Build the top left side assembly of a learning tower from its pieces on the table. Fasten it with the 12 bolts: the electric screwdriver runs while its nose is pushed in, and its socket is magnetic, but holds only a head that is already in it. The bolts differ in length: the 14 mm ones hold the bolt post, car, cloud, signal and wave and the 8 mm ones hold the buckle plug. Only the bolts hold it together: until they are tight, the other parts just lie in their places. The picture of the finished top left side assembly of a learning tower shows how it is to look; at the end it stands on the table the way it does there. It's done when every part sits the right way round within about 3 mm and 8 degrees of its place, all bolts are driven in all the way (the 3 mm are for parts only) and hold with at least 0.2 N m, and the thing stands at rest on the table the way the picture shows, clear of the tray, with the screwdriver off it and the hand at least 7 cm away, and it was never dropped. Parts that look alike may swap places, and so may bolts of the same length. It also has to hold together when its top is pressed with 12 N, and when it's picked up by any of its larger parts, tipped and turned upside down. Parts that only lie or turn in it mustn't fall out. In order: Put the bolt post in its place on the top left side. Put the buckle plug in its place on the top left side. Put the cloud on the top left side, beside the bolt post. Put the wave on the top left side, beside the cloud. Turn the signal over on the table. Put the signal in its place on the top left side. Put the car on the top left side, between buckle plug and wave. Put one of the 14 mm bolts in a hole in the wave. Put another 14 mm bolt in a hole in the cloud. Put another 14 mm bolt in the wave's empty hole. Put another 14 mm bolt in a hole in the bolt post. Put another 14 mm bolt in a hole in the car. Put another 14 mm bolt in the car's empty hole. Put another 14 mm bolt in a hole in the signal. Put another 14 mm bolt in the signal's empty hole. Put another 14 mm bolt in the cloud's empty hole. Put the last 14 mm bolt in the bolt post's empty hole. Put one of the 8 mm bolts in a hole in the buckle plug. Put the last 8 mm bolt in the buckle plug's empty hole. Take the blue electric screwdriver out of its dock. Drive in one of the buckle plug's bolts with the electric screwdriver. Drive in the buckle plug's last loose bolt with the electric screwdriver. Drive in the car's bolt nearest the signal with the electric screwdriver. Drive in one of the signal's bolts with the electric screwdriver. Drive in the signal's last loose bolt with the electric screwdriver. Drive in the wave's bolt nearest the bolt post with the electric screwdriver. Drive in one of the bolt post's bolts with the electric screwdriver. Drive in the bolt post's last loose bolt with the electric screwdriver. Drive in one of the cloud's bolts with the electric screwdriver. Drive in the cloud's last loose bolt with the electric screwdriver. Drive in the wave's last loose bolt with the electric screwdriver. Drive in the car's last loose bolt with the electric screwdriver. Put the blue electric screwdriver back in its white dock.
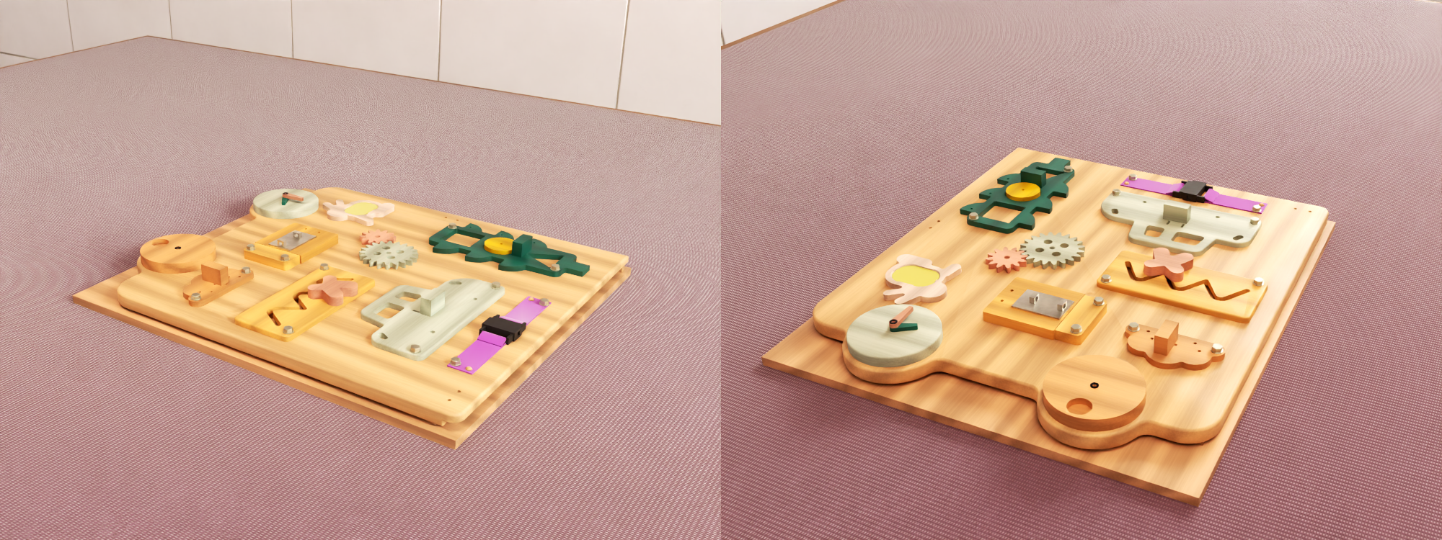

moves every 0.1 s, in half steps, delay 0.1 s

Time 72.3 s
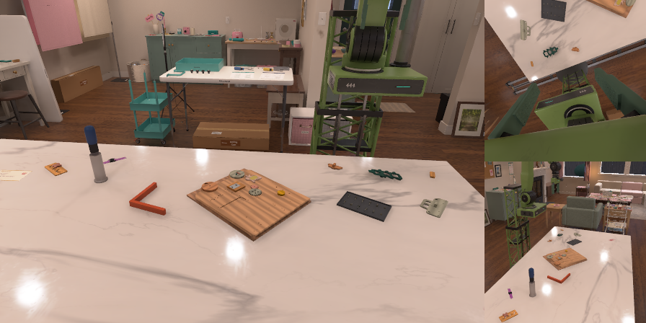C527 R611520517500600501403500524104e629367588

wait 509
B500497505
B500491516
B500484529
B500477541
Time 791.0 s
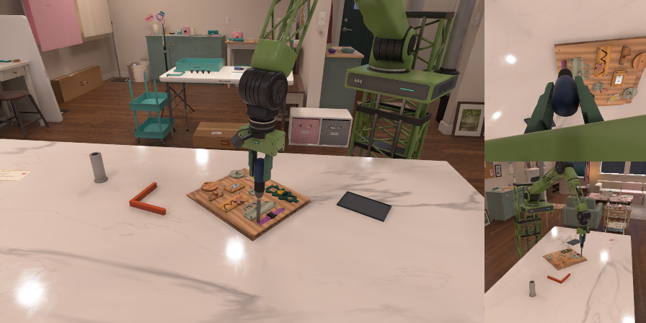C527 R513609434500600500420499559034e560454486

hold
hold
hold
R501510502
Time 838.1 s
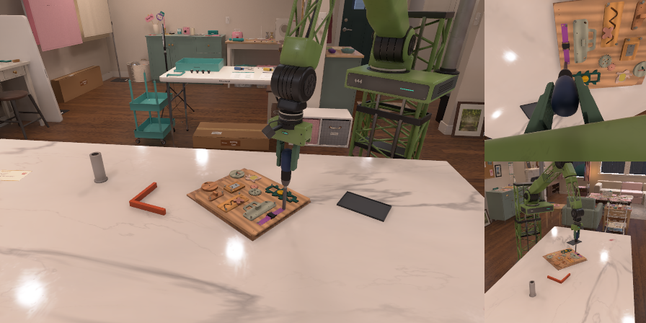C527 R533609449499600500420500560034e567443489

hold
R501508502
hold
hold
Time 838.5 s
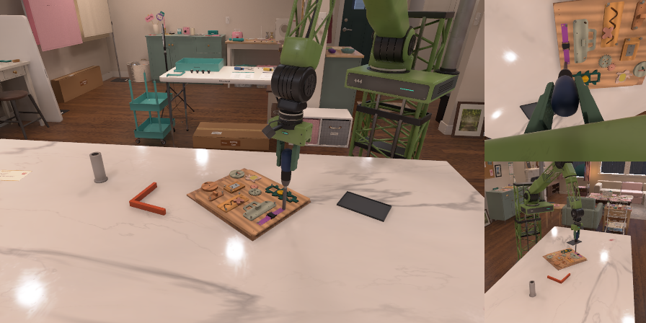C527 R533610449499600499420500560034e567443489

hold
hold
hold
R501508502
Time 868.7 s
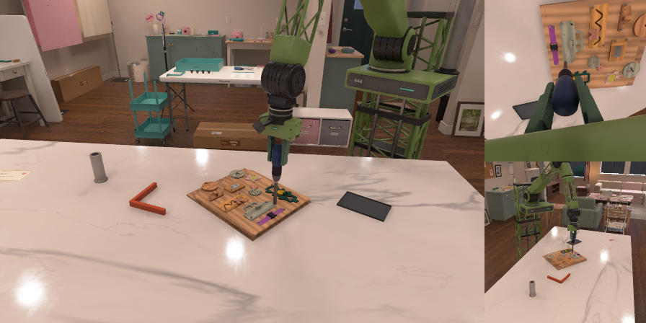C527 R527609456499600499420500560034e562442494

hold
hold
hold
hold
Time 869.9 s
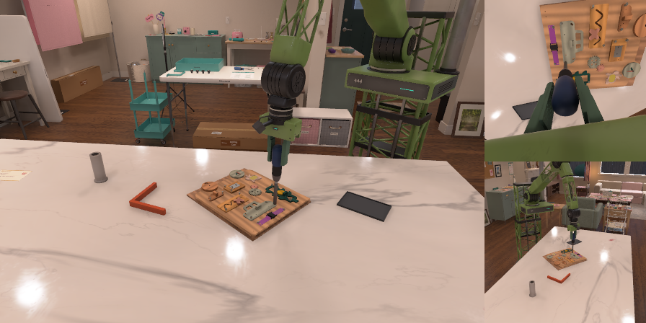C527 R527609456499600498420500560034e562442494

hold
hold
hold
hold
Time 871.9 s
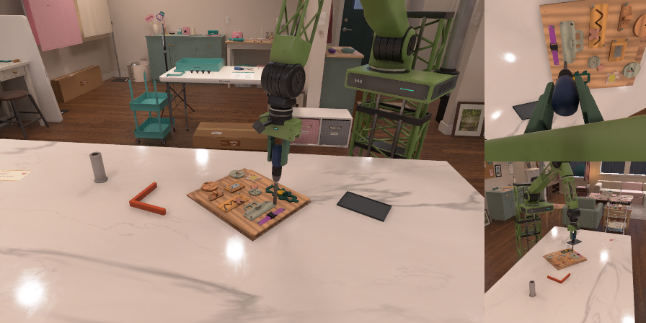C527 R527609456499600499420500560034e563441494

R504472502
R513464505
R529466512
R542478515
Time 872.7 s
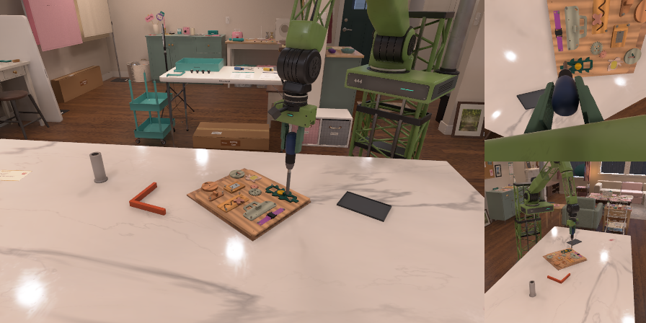C527 R539601461498600498420500560034e571431497

hold
R500498500
hold
hold
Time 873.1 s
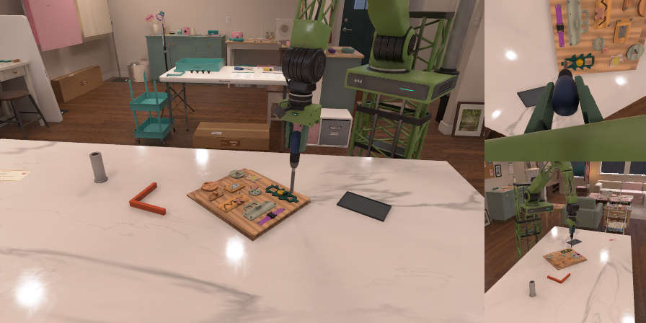C527 R540600461499600499420500560034e571431497

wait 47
R500500500
R500506500
R500512500
R500516500
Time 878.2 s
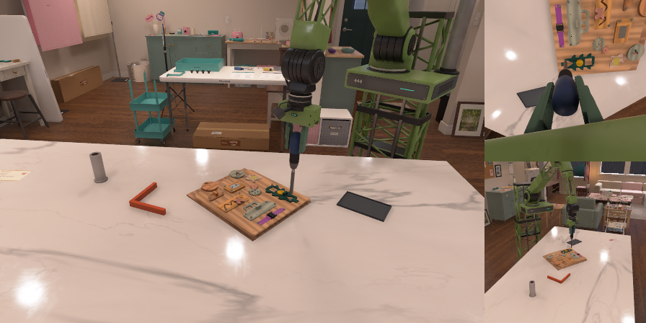C527 R540602461499600499420500560034e571432496

R500518500
R500514500
R500510500
R500504500
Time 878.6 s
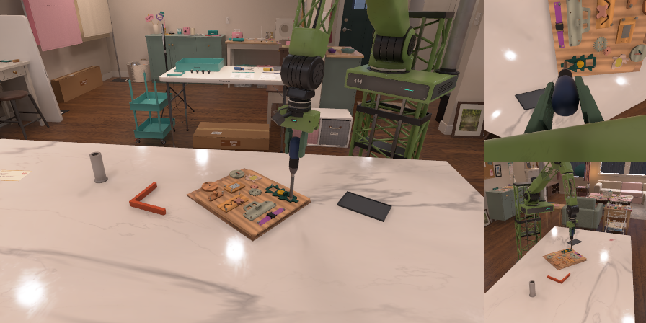C527 R540606461499600499420500560034e569435494

R500504500
R500502500
R500504500
R500508500
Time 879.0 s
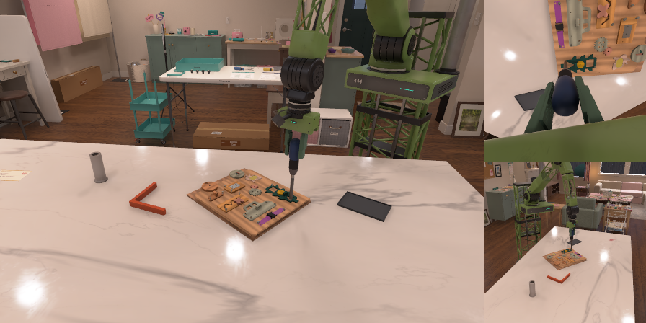C527 R540607461498600499420500560034e569436494

R500512500
hold
hold
hold
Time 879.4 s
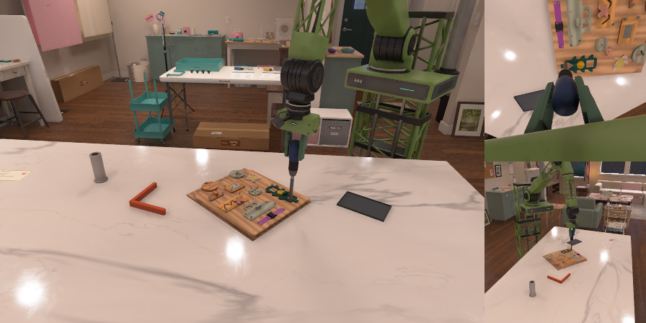C527 R540607461499600499420500560034e569436493

R500506500
R500508500
hold
hold
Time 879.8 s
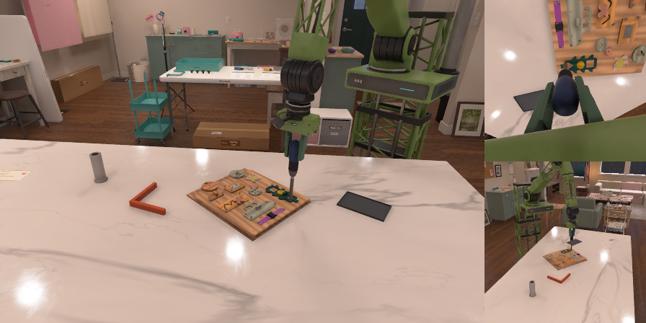C527 R540608461499600499420500560034e569437493

hold
R501508502
hold
R500508500
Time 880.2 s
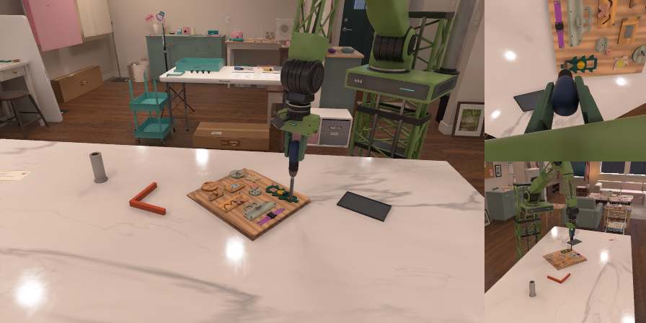C527 R540608461498600498420500560034e569437493

hold
hold
hold
R501508502
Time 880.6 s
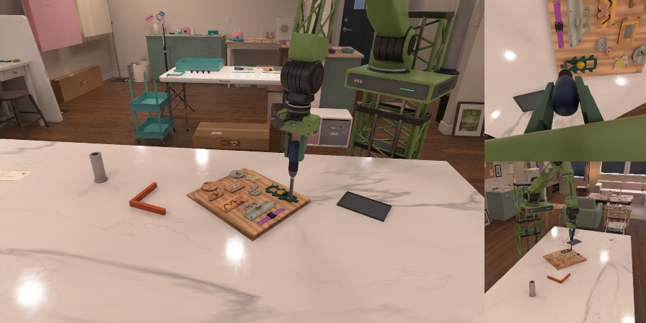C527 R540608461498600499420500560034e568437493

hold
hold
R500508500
R500508500
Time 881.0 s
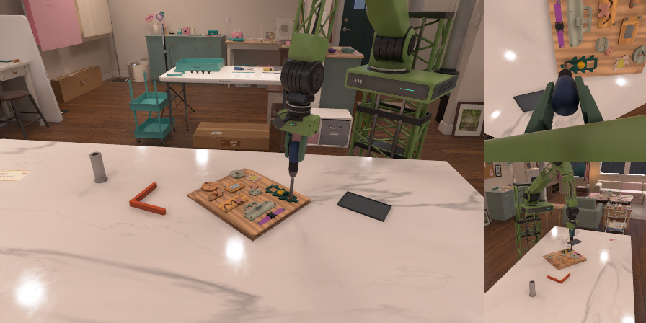C527 R540608461498600498420500560033e568437493

hold
hold
hold
R500508500
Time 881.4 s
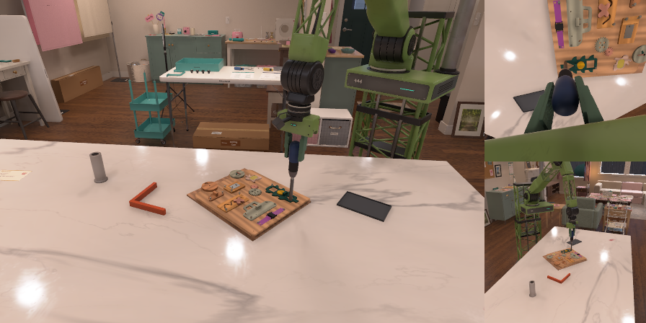C527 R540608461498600498420500560034e568437493

hold
hold
R501508502
hold
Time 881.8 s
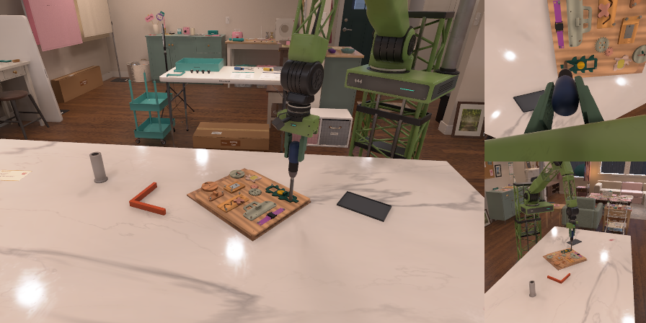C527 R540609461499600498420500560033e568437493

R500508500
hold
hold
hold
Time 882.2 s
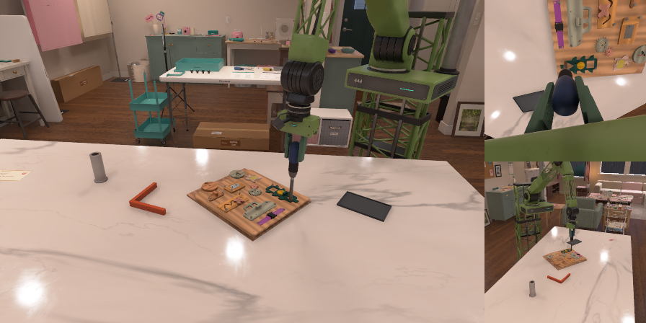C527 R540609461498600499420499560034e568437493

hold
R501508502
hold
R500508500
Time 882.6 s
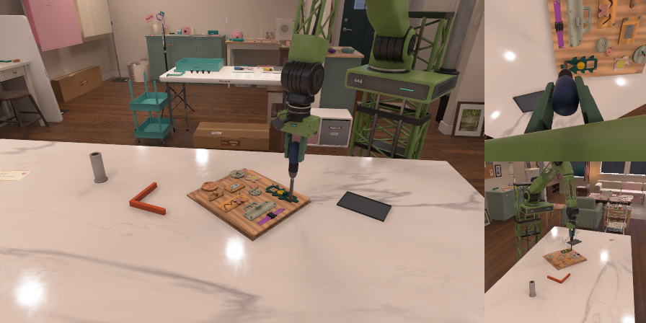C527 R540609461498600498420500560034e568437493

hold
hold
hold
hold
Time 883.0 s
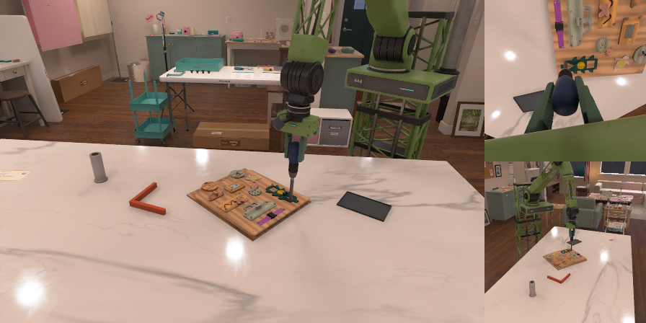C527 R540609461498600499420500560034e568438493

hold
R501508502
hold
hold
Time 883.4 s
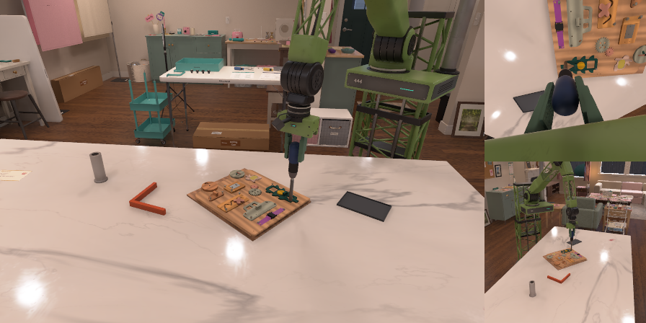C527 R540609461498600498420500560034e568438493

hold
hold
R500508500
hold
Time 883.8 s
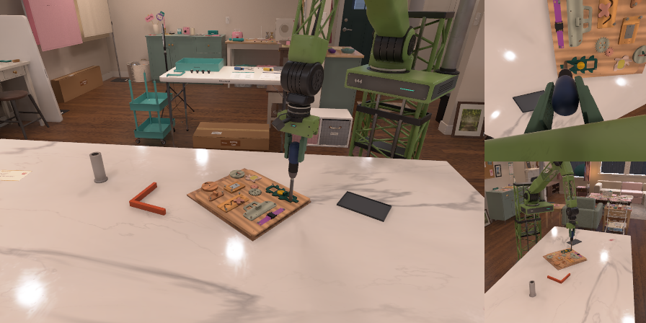C527 R540609461498600498420500560034e568438493

hold
hold
hold
hold
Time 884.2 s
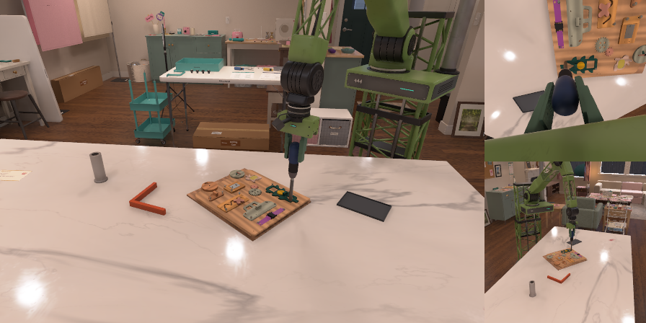C527 R540609461498600498420500560034e568438493

R502510499
hold
R500508500
hold
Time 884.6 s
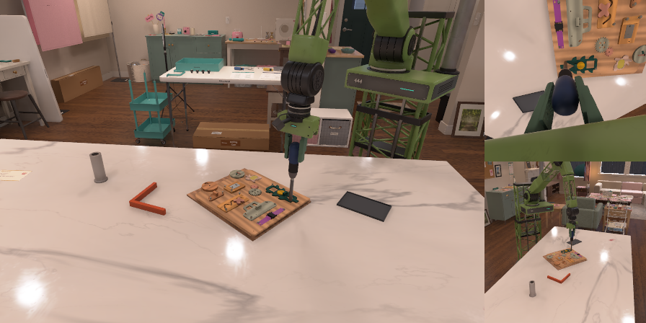C527 R540609461498600499420500560034e568438493

hold
hold
hold
hold
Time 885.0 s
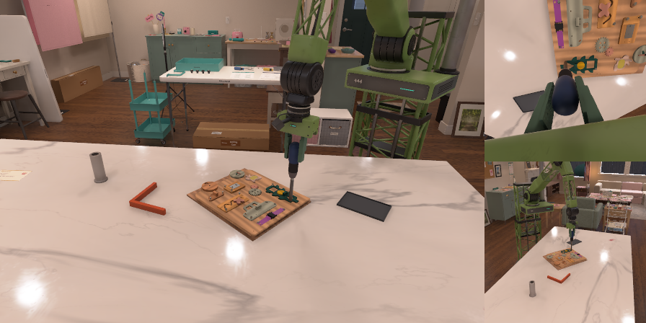C527 R540609461499600499420500560034e568438493

R501510502
R501508502
hold
hold
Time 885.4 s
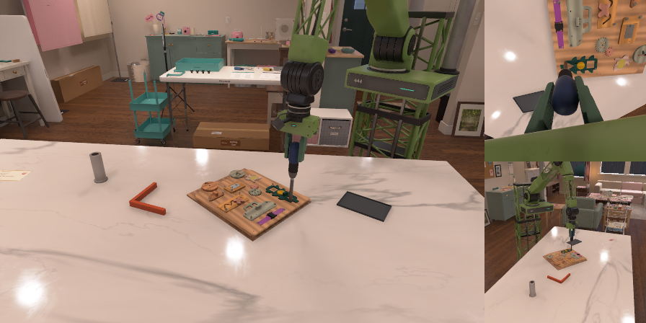C527 R540609461498600498420500560034e568438493

hold
hold
hold
hold
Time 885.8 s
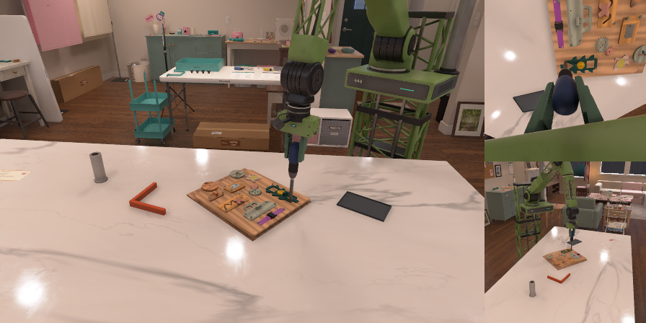C527 R540609461499600498420500560034e568438493

hold
hold
hold
R500506500
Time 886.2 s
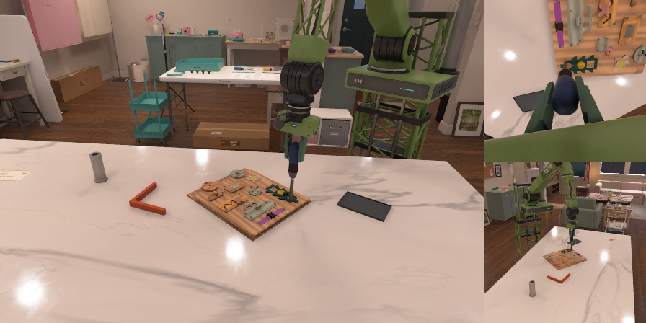C527 R540609461499600499420500560034e568437493

R502500499
R503488501
R501476504
R496466512
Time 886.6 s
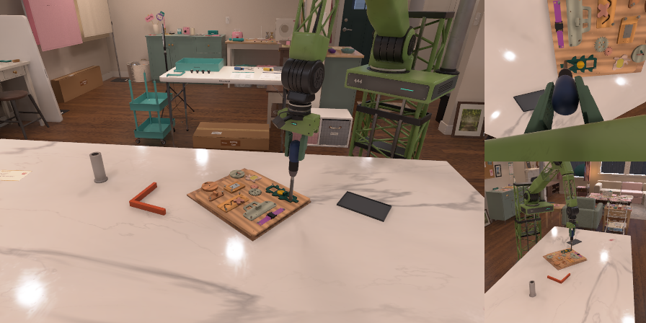C527 R540606461498600498420500560034e569435494

R485468524
R475478538
R464488561502498499500
R458492574
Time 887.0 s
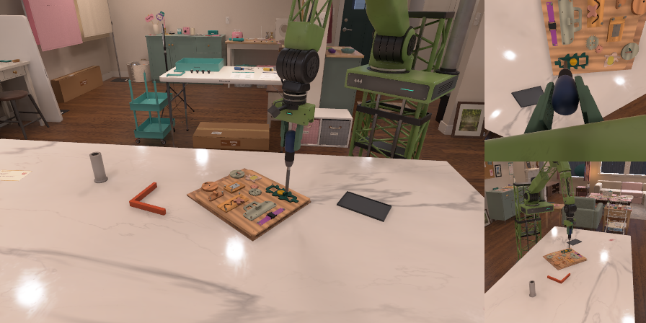C527 R535601470499600499420500559034e566431502

R461494572500500500500
R471498558
R481498539
R488498522
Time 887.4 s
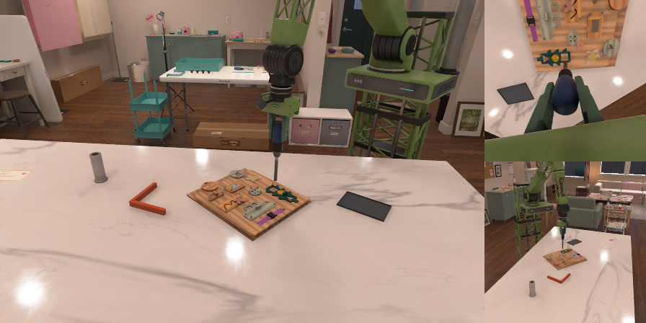C527 R529601483499600499420500559034e560429510

R497498509
hold
hold
hold
hold
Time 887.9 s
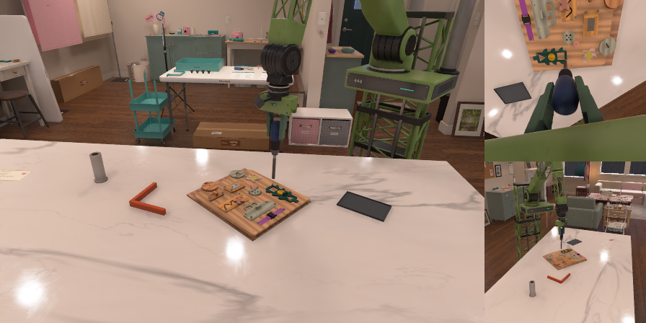C527 R528601484499600499420500559034e559429511

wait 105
R500502500
R497510499
R497518499
R497520499
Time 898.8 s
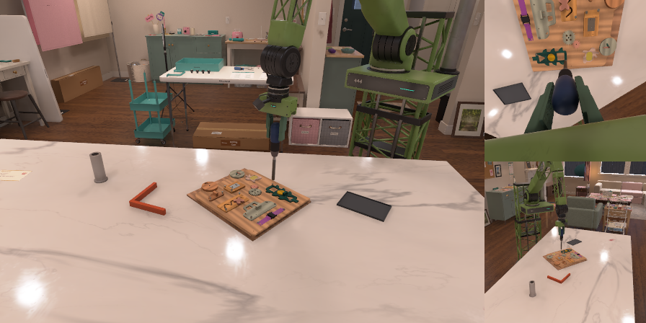C527 R528603484499600499420500559034e558431510

R500514500
R500508500
R500504500
R500504500
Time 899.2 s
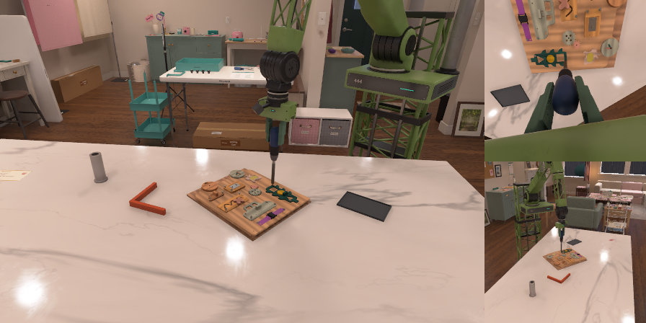C527 R528606484499600499420500559034e557433509

R501504502
R501508502
R500512500
R500508500
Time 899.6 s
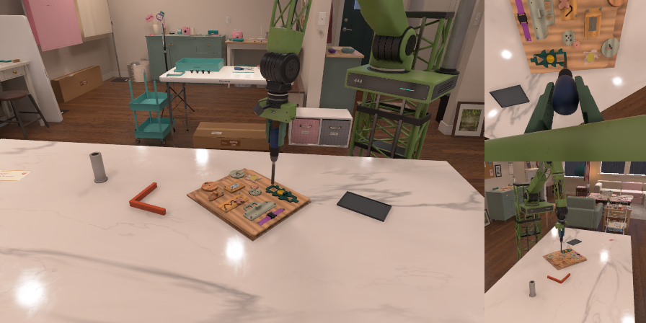C527 R528607484499600499420500560034e556434509

hold
hold
hold
R500506500
